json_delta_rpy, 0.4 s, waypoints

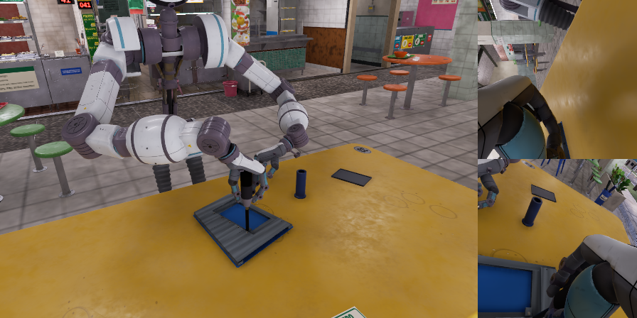R 721 30 917, -2 -6 -100, 10 99 -6, 20, tips 21 32 152, 33 67 153, 8 78 154. L 458 228 808, 59 -59 -55, 71 71 0, 0, tips 24 -51 133, 28 -66 135, 9 -55 81. Base. Camera 1529 -368 1458, -83 38 -42, 43 90 -3

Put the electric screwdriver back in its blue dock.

{"right": {"position": {"x": -10.2, "y": 29.6, "z": 60.5}, "rotation": {"roll": -1.4, "pitch": 5.8, "yaw": -1.9}, "grip": 0.04, "thumb": {"thumb_x": 1.0, "thumb_y": 29.0, "thumb_z": -10.0}, "index": {"index_x": -1.7, "index_y": -7.9, "index_z": -3.0}, "middle": {"middle_x": -0.6, "middle_y": -20.0, "middle_z": -9.9}}, "left": {"position": {"x": -0.3, "y": 0.0, "z": 0.2}, "thumb": {"thumb_x": 0.7, "thumb_y": -2.6, "thumb_z": -1.1}, "index": {"index_x": 0.0, "index_y": 2.4, "index_z": -1.2}, "middle": {"middle_x": 0.0, "middle_y": 0.0, "middle_z": 0.1}}, "base": {"forward": 0.1, "left": 0.0, "turn_left": 0.0}}
